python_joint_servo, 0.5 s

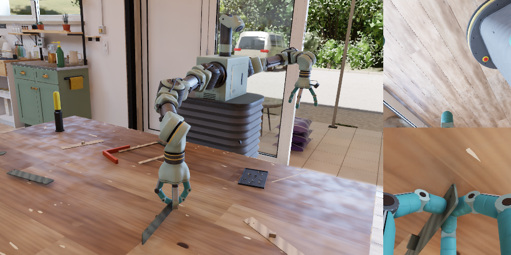R joints 64 86 -81 42 -105 92 97, 265 -795 30, 0 0 -100, 99 17 0, 2, tips 0 -9 131, 6 6 129, -6 6 130. L joints 112 64 -104 129 -113 108 -60, 368 291 173, 0 0 -100, 0 -100 0, 142, tips 0 82 146, 71 -41 146, -71 -41 146. Torso joints 281. Base. Camera 746 -1486 536, -50 82 -29, 85 53 3
right.servo_j([1.114, 1.495, -1.419, 0.728, -1.841, 1.600, 1.700])
right.gripper.move(0.002)
right.move_thumb(0.000, -0.009, 0.131)
right.move_index(0.006, 0.006, 0.129)
right.move_middle(-0.006, 0.006, 0.130)
left.servo_j([1.956, 1.111, -1.807, 2.255, -1.971, 1.877, -1.047])
left.gripper.move(0.142)
left.move_thumb(0.000, 0.082, 0.146)
left.move_index(0.071, -0.041, 0.146)
left.move_middle(-0.071, -0.041, 0.146)
torso.move(0.281)
base.move(0.000, 0.000, 0.000)

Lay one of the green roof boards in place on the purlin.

right.servo_j([1.185, 1.617, -1.358, 1.076, -1.953, 1.712, 1.485])
right.gripper.move(0.000)
right.move_thumb(0.000, -0.004, 0.127)
right.move_index(0.002, 0.001, 0.125)
right.move_middle(-0.001, 0.001, 0.125)
